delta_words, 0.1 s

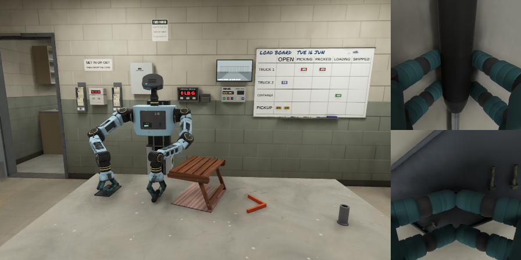R -521 624 1307, 12 99 -11, 70 0 71, 0, tips 19 -7 109, 19 7 109, -19 7 108, -19 -6 109. L -223 607 1265, 0 100 0, -100 0 5, 23, tips 19 20 130, 19 -19 130, -19 -19 130, -19 20 131. Base. Camera 625, 0 18 98, 100 0 0

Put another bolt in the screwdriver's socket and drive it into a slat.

R left 8 down 1 away 7 tipaway 0t500501499i500497498m500498499r500502499 L up 1 close 15t500478491i500535479m500536477r500464478 B500500500
